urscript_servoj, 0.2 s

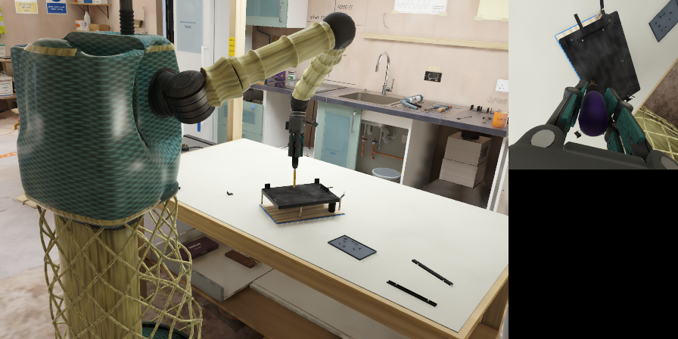R joints 123 39 31 104 117 65 -56, 685 -315 227, -22 -10 -97, -97 -10 23, 32. Torso joints 753. Base. Camera -1014 -1028 800, 83 44 -34, 48 -87 4
servoj([2.1475, 0.6767, 0.5430, 1.8078, 2.0421, 1.1316, -0.9707])
rq_move(181)
set_torso([0.753])
set_base([0.000, 0.000, 0.0000])

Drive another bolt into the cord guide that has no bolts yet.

servoj([2.1468, 0.6770, 0.5417, 1.8105, 2.0397, 1.1294, -0.9682])
rq_move(254)
